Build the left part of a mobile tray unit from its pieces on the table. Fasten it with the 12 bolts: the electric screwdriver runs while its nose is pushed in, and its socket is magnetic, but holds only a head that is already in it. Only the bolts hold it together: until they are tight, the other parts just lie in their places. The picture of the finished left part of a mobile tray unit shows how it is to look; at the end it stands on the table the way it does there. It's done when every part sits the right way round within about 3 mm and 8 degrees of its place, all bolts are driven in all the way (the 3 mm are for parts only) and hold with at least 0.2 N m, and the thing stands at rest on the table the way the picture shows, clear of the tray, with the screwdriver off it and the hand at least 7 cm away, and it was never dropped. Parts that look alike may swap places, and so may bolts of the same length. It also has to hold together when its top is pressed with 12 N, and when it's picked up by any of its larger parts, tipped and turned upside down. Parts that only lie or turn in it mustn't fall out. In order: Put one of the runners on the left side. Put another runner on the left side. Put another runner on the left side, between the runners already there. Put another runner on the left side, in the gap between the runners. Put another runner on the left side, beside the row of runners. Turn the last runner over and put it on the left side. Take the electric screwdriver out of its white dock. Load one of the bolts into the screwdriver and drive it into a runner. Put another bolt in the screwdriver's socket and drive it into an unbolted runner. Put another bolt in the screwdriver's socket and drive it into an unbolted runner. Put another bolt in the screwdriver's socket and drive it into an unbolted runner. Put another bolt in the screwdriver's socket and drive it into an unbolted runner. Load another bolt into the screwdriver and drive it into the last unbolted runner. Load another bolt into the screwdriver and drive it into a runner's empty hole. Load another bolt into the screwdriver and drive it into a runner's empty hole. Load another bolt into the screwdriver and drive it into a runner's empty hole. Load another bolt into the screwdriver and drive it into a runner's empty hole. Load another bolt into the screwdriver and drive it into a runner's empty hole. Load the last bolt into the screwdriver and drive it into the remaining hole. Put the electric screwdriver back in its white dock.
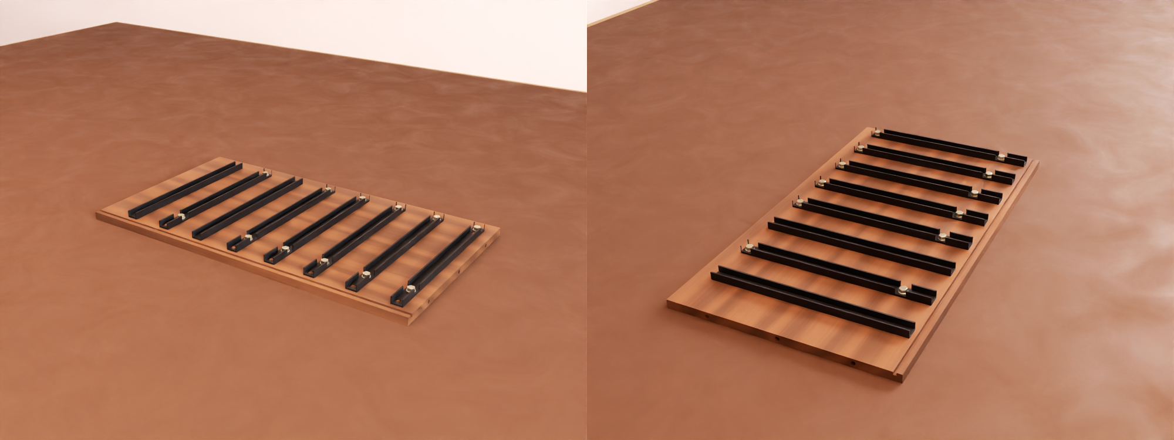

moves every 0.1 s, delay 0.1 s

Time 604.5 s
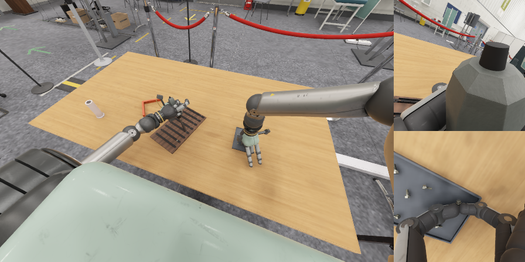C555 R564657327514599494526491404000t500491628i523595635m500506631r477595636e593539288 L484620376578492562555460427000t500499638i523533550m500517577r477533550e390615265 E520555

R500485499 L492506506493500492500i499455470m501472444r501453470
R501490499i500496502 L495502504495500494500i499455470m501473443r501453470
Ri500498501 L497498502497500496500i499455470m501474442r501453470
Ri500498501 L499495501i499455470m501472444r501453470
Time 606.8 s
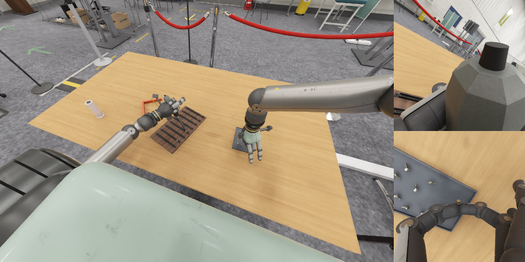C555 R564651327514599494526491404000t500491628i523582643m500506631r477582643e594535287 L480620381576488564548444433000t500499638i523533550m500517577r477533550e392617265 E520555

Li499455470m501474442r501453470
Li499455470m501472444r501453470
Li499455470m501473443r501453470
Li499455470m501474442r501453470
Li499455470m501472444r501453470
Li499455470m501473443r501453470
Li499455470m501474442r501453470
Li499455470m501472444r501453470
Li499455470m501473443r501453470
Li499455470m501474442r501453470
Li499455470m501472444r501453470
Li499455470m501473443r501453470
Li499455470m501474442r501453470
Li499455470m501472444r501453470
Rt500502499 Li499455470m501473443r501453470
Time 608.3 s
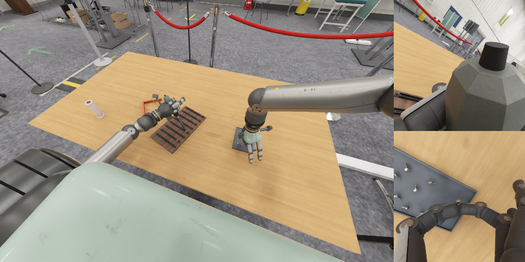C555 R564651327514599494526491404000t500491628i523582643m500506631r477582643e594535287 L480620381576488564548444433000t500499638i523533550m500517577r477533550e392617265 E520555

Li499455470m501474442r501453470
Li499455470m501472444r501453470
Rt500503499 Li499455470m501473443r501453470
Li499455470m501474442r501453470
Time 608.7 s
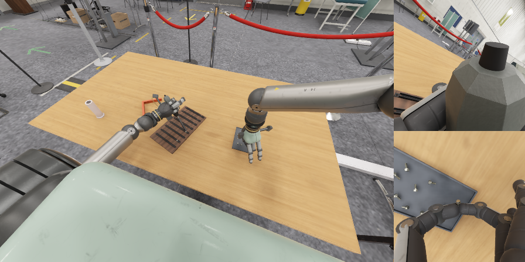C555 R564651327514599494526491404000t500491628i523582643m500506631r477582643e594535287 L480620381576488564548444433000t500499638i523533550m500517577r477533550e392617265 E520555

Rm500495497 Li499455470m501472444r501453470
Li499455470m501473443r501453470
Li499455470m501474442r501453470
Li499455470m501472444r501453470
Li499455470m501473443r501453470
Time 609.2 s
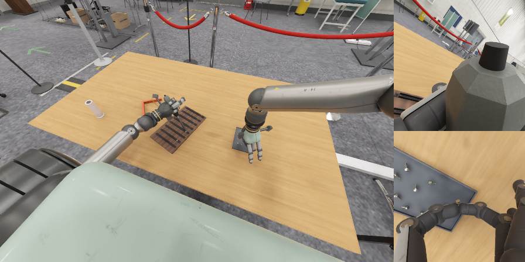C555 R564651327514599494526491404000t500491629i523582643m500506630r477582643e594535287 L480620381576488564548444433000t500499638i523533550m500517577r477533550e392617265 E520555

Li499455470m501474442r501453470
Li499455470m501472444r501453470
Li499455470m501473443r501453470
Li499455470m501474442r501453470
Li499455470m501472444r501453470
Li499455470m501473443r501453470
Li499455470m501474442r501453470
Li499455470m501472444r501453470
Li499455470m501473443r501453470
Li499455470m501474442r501453470
Li499455470m501472444r501453470
Li499455470m501473443r501453470
Li499455470m501474442r501453470
Li499455470m501472444r501453470
Li499455470m501473443r501453470
Li499455470m501474442r501453470
Li499455470m501472444r501453470
Li499455470m501473443r501453470
Li499455470m501474442r501453470
Li499455470m501472444r501453470
Li499455470m501473443r501453470
Li499455470m501474442r501453470
Li499455470m501472444r501453470
Li499455470m501473443r501453470
Li499455470m501474442r501453470
Li499455470m501472444r501453470
Li499455470m501473443r501453470
Li499455470m501474442r501453470
Li499455470m501472444r501453470
R500498499 L501497498i499455470m501473443r501453470
R499492499500501500500 L502491496501500501500i499455470m501474442r501453470
R499484499500503500500 L505484492504501503500i499455470m501472444r501453470
R498473500500505500500 L512475484509501505500i499455470m501473443r501453470
R496464501500507499500 L520469473515501508500i499455470m501474442r501453470
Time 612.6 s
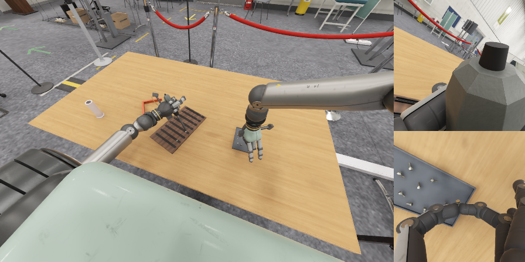C555 R563647327514599494523491403000t500491629i523582643m500506631r477582643e594533287 L481616379577487563549448430000t500499638i523533550m500517577r477533550e391616264 E520555

R493456501501508499500 L530465459521502511500i499455470m501472444r501453470e491494494
R491452502501509499500 L537466448526503514500i499455470m501473443r501453470
R489450503500511500500e489470495 L542469442529503515500i499455470m501474442r501453470
R488452503500513500500e481466495 L543477441529503515500i499455470m501472444r501453470
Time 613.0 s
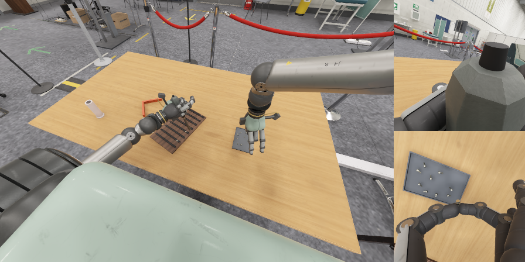C555 R560627329514599493510492401000t500491629i523582643m500506630r477582643e593523284 L495602360581481555553484416000t500499638i523533550m500517577r477533550e388614261 E520555

R485453504500517499500e477468495 L543485440529503515500i499455470m501473443r501453470
R481455504500520498500e473471496 L542493440530503515500i499455470m501474442r501453470
R478458504500524498500e469472497 L540500440530503515500i499455470m501472444r501453470
R475462505501527498500e467476497 L541507439531504516500i499455470m501473443r501453470
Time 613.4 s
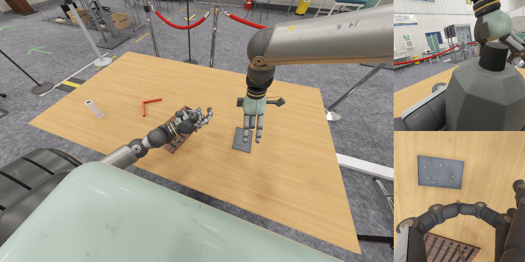C555 R552607331514598490483492402000t500491629i523582643m500506630r477582643e585509282 L514597335588479543548533418000t500499638i523533550m500517577r477533550e388615259 E520555

R473470504501530498500e467484499 L539514440530504516500i499455470m501474442r501453470
R472479505501531498500e468490501 L538521442530503516500i499455470m501472444r501453470
R471490505501532498500e472499505 L536527447531503516500i499455470m501473443r501453470
R469502504501532498500e475506508 L534531451531504516500t500486495i499455470m501474442r501453470
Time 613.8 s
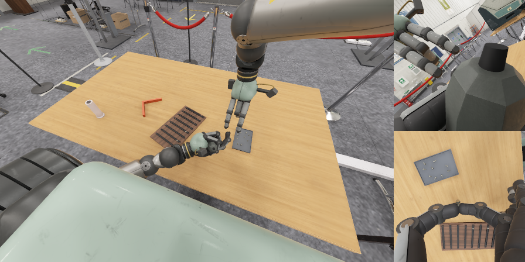C555 R540596333511598486442495419000t500491629i523582643m500506630r477582643e571501281 L531605309594483530532575442000t500497637i523533550m500517577r477533550e393619255 E520555

R470514502501531498500 L530537458530504516500i499455470m501473444r501453470
R472524501501529498500 L527540463529503516500i499455470m501473443r501453470
R476535501501525499500 L522539470526503515500i499455470m501474442r501453470
R481541500501520499500e495531516 L516532479521503512500i499455470m501473444r501453470
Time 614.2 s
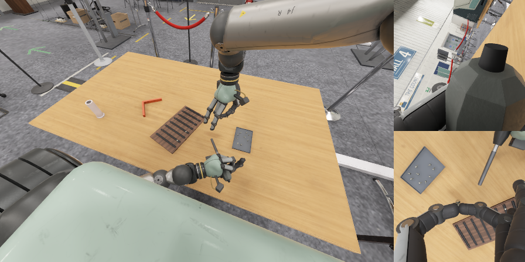C555 R527604334507598482412498453000t500491629i523582643m500506630r477582643e563507286 L543621292598493521511597480000t500499639i523533550m500517577r477533550e400624252 E520555

R484545499501516499500 L510523487515502509500i499455470m501473443r501453470
R488545498501513499500 L506514492509501506500i499455470m501474442r501453470
R490541494501510500500 Lt500484492i499455470m501473444r501453470
R494533491501507500500 L501501498502500502500i499455470m501473443r501453470
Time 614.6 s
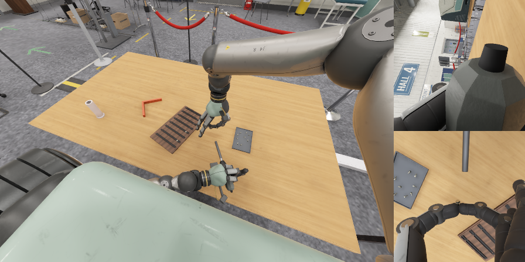C555 R520623334505598481403500474000t500491629i523582643m500506630r477582643e561521292 L547631287598500518501600499000t500499639i523533550m500517577r477533550e403626252 E520555

R498523489501505500500 Li499455470m501474442r501453470
R501514487501503500500 Li499455470m501473444r501453470
R501506489 Li499455470m501473443r501453470
R501501491 Lt500484492i499455470m501474442r501453470
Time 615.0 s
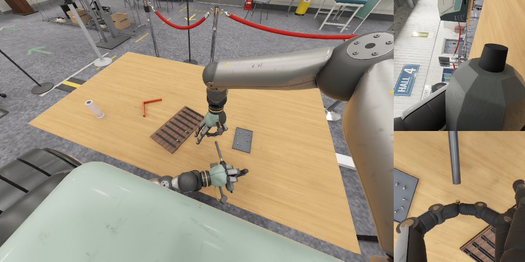C555 R519633330504598482402501481000t500491629i523582643m500506630r477582643e563529294 L547631287598500518500600500000t500498638i523533550m500517577r477533550e403626252 E520555

Li499455470m501473444r501453470
Li499455470m501473443r501453470
Li499455470m501474442r501453470
Li499455470m501473444r501453470
L501499499i499455470m501473443r501453470
Lt500484492i499455470m501474442r501453470
Li499455470m501473444r501453470
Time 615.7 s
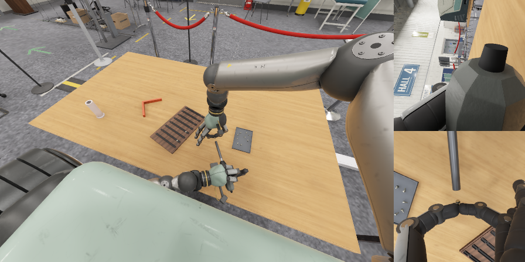C555 R519633328504598482402500481000t500491629i523582643m500506630r477582643e565529294 L547631287598500518500600500000t500498638i523533550m500517577r477533550e403626252 E520555

Li499455470m501473443r501453470
Li499455470m501474442r501453470
Li499455470m501473444r501453470
Li499455470m501473443r501453470
Li499455470m501474442r501453470
Li499455470m501473444r501453470
Li499455470m501473443r501453470
Li499455470m501474442r501453470
Li499455470m501473444r501453470
Li499455470m501473443r501453470
Li499455470m501474442r501453470
Li499455470m501473444r501453470
Li499455470m501473443r501453470
Li499455470m501474442r501453470
Li499455470m501473444r501453470
Li499455470m501473443r501453470
Li499455470m501474442r501453470
Li499455470m501473444r501453470
Li499455470m501473443r501453470
Li499455470m501474442r501453470
Li499455470m501473444r501453470
Li499455470m501473443r501453470
Li499455470m501474442r501453470
Li499455470m501473444r501453470
Li499455470m501473443r501453470
Li499455470m501474442r501453470
Li499455470m501473444r501453470
Li499455470m501473443r501453470
Li499455470m501474442r501453470
Li499455470m501473444r501453470
Li499455470m501473443r501453470
Li499455470m501474442r501453470
Li499455470m501473444r501453470
Li499455470m501473443r501453470
Li499455470m501474442r501453470
Li499455470m501473444r501453470
Li499455470m501473443r501453470
R501499496501501500500i500501499 Li499455470m501474442r501453470
R502498493503501499500r500501500 Li499455470m501473444r501453470
R503498492504500498500i500502499m500496498r500502499 Li499455470m501473443r501453470
R503498492505500498500i500502499 Li499455470m501474442r501453470
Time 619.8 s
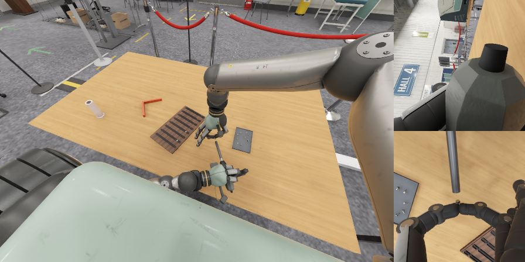C555 R519633327504599484402501481000t500491629i523582643m500506630r477583643e567528294 L547631287598500518500600500000t500498638i523533550m500517577r477533550e403626252 E520555

R501498493i500502499r500502499 Li499455470m501473444r501453470
R501498494i500502499 Li499455470m501473443r501453470
R502500496 Li499455470m501474442r501453470
R501501497 Li499455470m501473444r501453470
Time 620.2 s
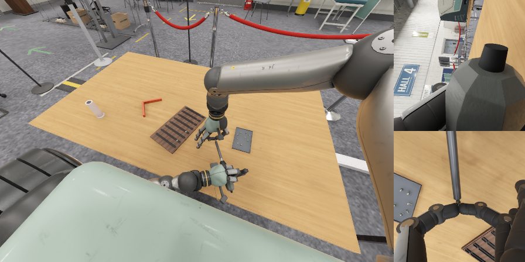C555 R520632325506599488402504482000t500491629i523584642m500506631r477585642e569527293 L547631287598500518500600500000t500498638i523533550m500517577r477533550e403626252 E520555

R501502497501500500500r500501500 Li499455470m501473443r501453470
R501502497502500500500i500501499 Li499455470m501474442r501453470
R501501497503500500500 L500501500500501505500i499455470m501473444r501453470
R501500497505500501500r500501499e507496497 L501504500499501510500i499455470m501473443r501453470
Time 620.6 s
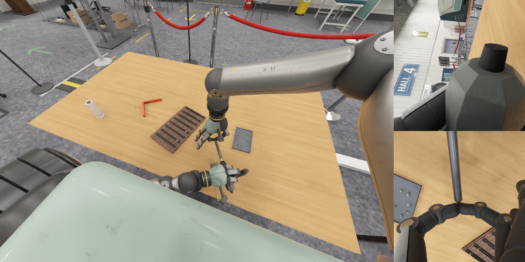C555 R520633324506599490402504482000t500491629i523585641m500506631r477587641e570527293 L547631287598500518500600500000t500498638i523533550m500517577r477533550e403626252 E520555

R501499497508500502500r500502498 L500506501498500515500i499455470m501474442r501453470
R501498496510500502500r500502499 L500508500497501518500i499455470m501473444r501453470
R501497496508500502500r500499500 L499510500497501520500i499455470m501473443r501453470
Rr500498501 L498511500497501520500i499455470m501474442r501453470
